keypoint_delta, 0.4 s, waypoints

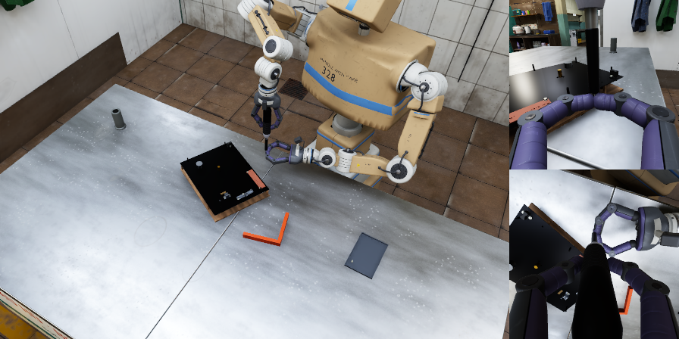R 40 1053 1139, 0 100 -2, 96 0 -29, 22, tips 0 -19 146, 0 20 146. L 37 1189 1139, -99 3 17, 17 0 99, 0, tips 0 7 130, 0 -6 130. Base. Camera 1270, 0 75 66, 100 0 0

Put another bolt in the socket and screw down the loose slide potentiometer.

R500499500515500496486500505t500527487i500459476 L500500500501500507499500493t500506500i500494500 B500500500
